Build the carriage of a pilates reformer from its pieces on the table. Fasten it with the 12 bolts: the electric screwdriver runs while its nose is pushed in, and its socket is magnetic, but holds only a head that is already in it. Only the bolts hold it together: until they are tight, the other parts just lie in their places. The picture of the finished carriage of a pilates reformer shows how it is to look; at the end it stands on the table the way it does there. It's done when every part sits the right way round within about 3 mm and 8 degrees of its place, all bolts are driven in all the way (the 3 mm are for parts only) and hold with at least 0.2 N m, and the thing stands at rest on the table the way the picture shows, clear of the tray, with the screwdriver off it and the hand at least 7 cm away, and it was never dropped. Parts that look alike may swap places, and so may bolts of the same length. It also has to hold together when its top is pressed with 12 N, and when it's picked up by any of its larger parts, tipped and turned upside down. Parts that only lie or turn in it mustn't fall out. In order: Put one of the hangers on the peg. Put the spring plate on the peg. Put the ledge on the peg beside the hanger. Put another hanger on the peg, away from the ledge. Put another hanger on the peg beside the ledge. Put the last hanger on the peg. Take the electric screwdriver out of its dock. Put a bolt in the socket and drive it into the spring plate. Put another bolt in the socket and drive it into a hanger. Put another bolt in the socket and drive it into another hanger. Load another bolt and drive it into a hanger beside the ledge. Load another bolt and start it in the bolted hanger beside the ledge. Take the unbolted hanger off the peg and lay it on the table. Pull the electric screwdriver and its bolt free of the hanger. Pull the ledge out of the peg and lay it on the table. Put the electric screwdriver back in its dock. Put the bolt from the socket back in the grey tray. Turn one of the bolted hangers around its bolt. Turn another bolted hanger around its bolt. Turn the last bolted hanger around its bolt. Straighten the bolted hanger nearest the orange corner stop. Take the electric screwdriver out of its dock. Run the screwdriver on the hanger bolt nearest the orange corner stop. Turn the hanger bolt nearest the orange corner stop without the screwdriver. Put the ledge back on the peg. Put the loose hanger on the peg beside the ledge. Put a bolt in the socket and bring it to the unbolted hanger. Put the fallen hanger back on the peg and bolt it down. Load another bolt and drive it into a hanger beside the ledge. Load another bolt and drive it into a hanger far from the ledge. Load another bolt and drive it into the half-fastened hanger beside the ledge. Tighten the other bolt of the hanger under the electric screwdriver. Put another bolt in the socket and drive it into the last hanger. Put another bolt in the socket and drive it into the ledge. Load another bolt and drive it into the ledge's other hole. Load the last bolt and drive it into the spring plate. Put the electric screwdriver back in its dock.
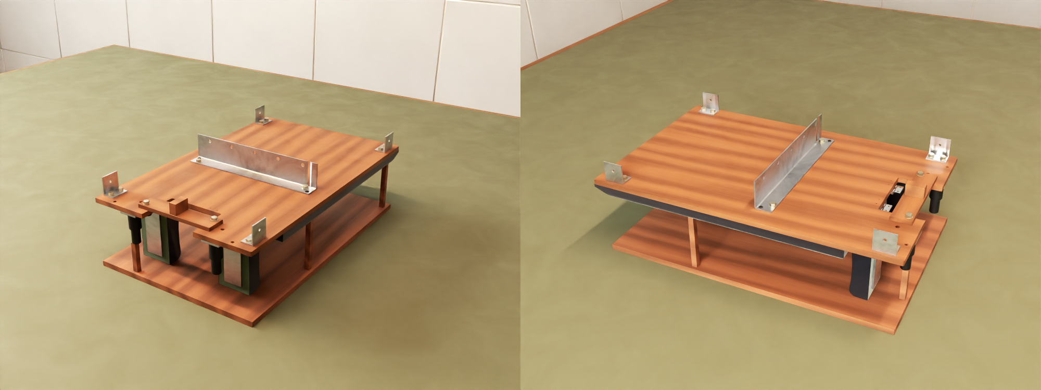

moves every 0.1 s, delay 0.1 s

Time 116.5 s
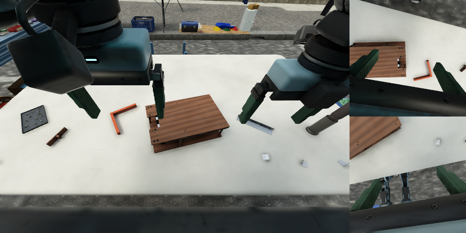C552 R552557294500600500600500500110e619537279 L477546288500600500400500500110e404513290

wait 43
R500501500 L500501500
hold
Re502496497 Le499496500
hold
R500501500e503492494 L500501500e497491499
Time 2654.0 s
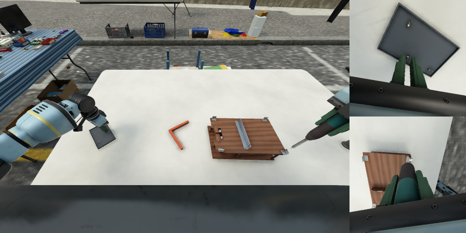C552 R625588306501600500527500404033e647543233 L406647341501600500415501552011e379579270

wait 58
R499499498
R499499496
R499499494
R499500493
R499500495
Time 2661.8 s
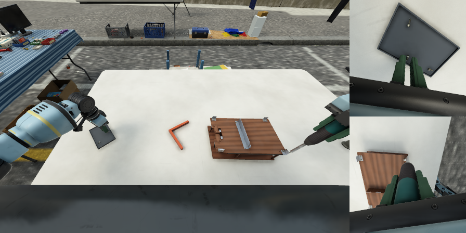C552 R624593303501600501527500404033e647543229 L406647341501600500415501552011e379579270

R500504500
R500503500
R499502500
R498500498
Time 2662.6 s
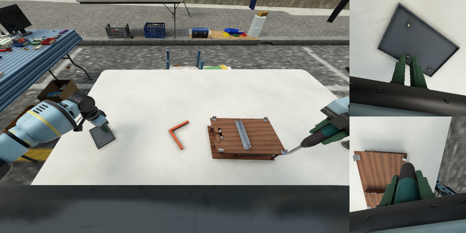C552 R622595302501600500527500404033e647543229 L406647341501600500415501552011e379579270

R496498498
R495499499
R495499500
R495499501
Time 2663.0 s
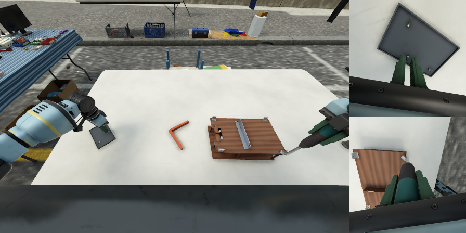C552 R620595301501600501527500404033e647543229 L406647341501600500415501552011e379579270

R495499501
R494499501
R495499502
R496499502
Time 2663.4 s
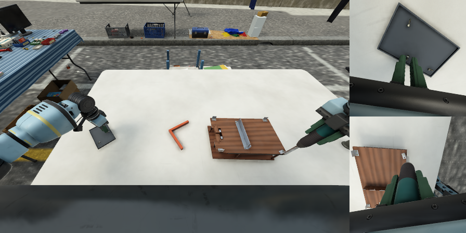C552 R618595302501600501527500404033e647543230 L406647341501600500415501552011e379579270

R497499502
R498499501
R499498500
R499497499
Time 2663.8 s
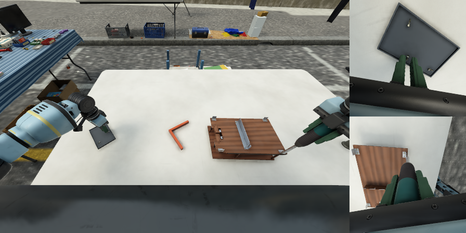C552 R617595302501600500527500404033e647543231 L406647341501600500415501552011e379579270

R500496499
R500497499
hold
hold
hold
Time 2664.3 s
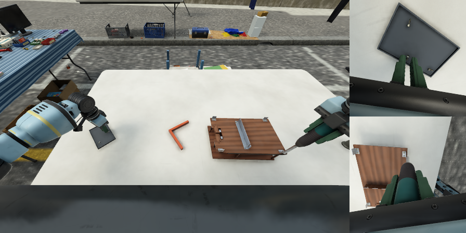C552 R617594302501600501527500404033e647543231 L406647341501600500415501552011e379579270

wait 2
R500498500
R500496500
R500494500
R500491500
R501489502
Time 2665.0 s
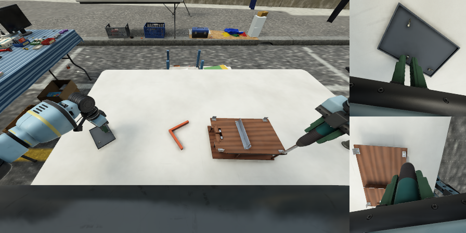C552 R617593302501600500527500404033e647543231 L406647341501600500415501552011e379579270

R504489506
R506492509
R506496510
R505498509
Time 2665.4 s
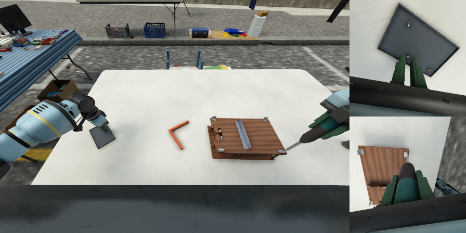C552 R619589305501600500527500404033e646543234 L406647341500600500415501552011e379579270

R503499506
R502499503
hold
hold
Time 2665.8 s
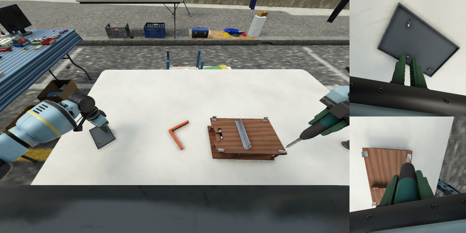C552 R620589307501600500527500404033e646543235 L406647341501600500415501552011e379579270

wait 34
R498500501
R496501502
R496502503
R496503503
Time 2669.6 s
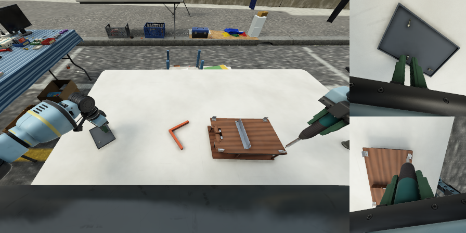C552 R619590308501600500527500404033e646544236 L406647341500600500415501552011e379579270

R497503502
R497503502
R497503502
R497503502
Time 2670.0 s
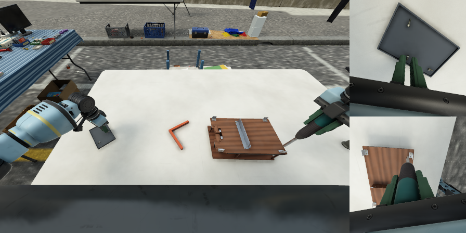C552 R618591309501600500527500404033e646544237 L406647341500600500415501552011e379579270

R497503502e499497503
R498504501
R500504500
R500505499
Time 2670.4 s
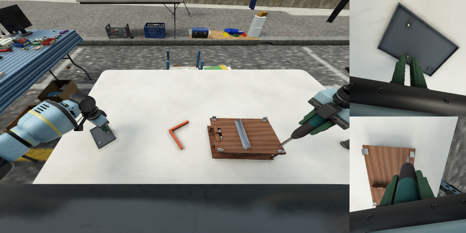C552 R616592309501600501526500404033e644542237 L405645342501600500415500552011e378577270

R500502500
R500501500
R500501500
R500501500
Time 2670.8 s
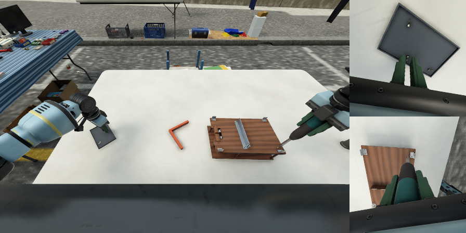C552 R616593309501600500526500404033e644542237 L405645341501600500415501552011e378577270

hold
R500500500
R500500500
R500501500
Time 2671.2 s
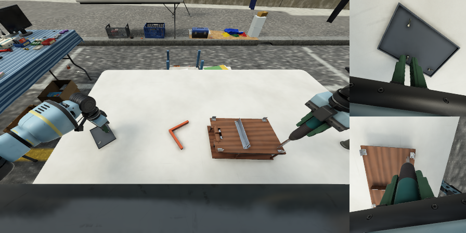C552 R616594309501600500526500404033e644542237 L405645341501600500415501552011e378577270

R500501500
R500499500
hold
hold
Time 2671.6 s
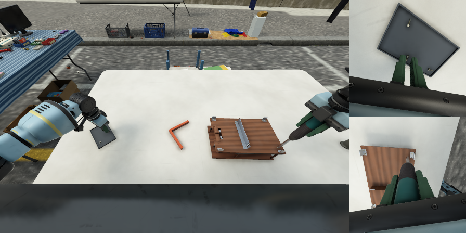C552 R616594309501600500526500404033e645542237 L405645342501600500415501552011e378577270

hold
hold
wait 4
R500498500
R500496500
